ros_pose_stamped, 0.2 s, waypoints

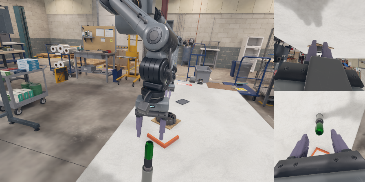R 396 -690 258, 1 0 -100, -96 -28 -1, 60. L 258 125 63, 9 -69 -72, 99 14 0, 18. Base. Camera 525 -1080 549, -40 85 -34, 90 43 4
right_pose: {position: {x: 0.3964, y: -0.6901, z: 0.2582}, orientation: {x: -0.799, y: 0.601, z: -0.001, w: 0.003}}
right_gripper: {position: 0.0603}
left_pose: {position: {x: 0.2585, y: 0.1246, z: 0.0634}, orientation: {x: 0.610, y: 0.699, z: -0.245, w: 0.281}}
left_gripper: {position: 0.0177}
base: {forward: 0.0000, left: 0.0000, turn_left: 0.000}

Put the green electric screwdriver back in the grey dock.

right_pose: {position: {x: 0.3965, y: -0.6902, z: 0.2702}, orientation: {x: -0.800, y: 0.601, z: 0.001, w: 0.003}}
left_pose: {position: {x: 0.2585, y: 0.1248, z: 0.0636}, orientation: {x: 0.610, y: 0.699, z: -0.245, w: 0.281}}
base: {forward: 0.0000, left: 0.0001, turn_left: 0.000}
